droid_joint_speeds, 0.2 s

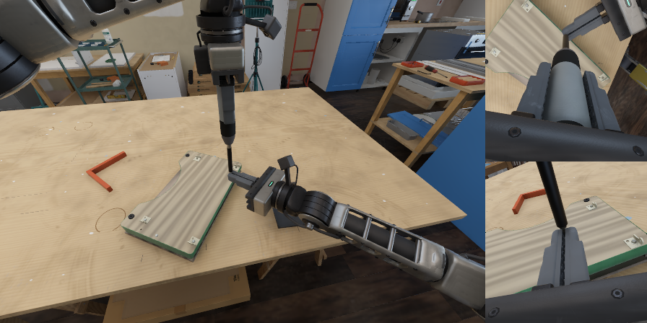R joints 36 35 -66 109 -151 10 19, 454 51 109, 50 86 -12, 87 -50 0, 1. L joints 107 20 -83 82 -76 104 -10, 459 59 287, 1 -1 -100, -97 -25 0, 32. Torso joints 340. Base. Head 4 42. Camera 124 6 460, 74 5 -67, 7 -100 0

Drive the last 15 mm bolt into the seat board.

[0.00, 0.00, 0.00, 0.00, 0.00, 0.00, 0.00, 1.00, -0.03, 0.00, 0.06, 0.01, -0.03, 0.05, -0.72, 1.00, 0.000, 0.000, 0.000, 0.00, 0.00, 0.00]
